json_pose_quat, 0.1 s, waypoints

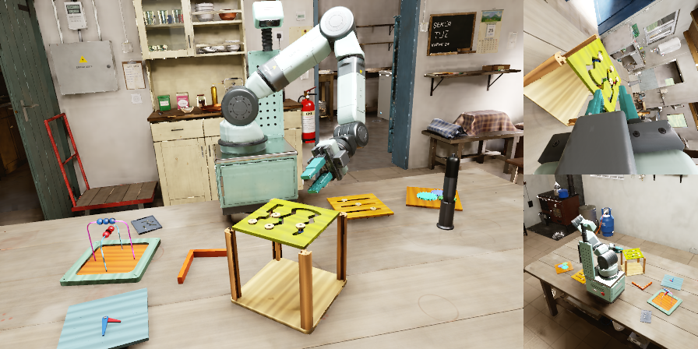R 364 90 236, 64 -71 -29, -2 -39 92, 30. Camera 1130 -139 536, -94 14 -33, 16 98 -6
{"arm": {"position": [0.364, 0.090, 0.236], "rotation": [0.522, 0.781, 0.182, 0.291], "gripper": 0.030}}

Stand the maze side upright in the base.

{"arm": {"position": [0.356, 0.098, 0.201], "rotation": [0.630, 0.673, 0.262, 0.285]}}
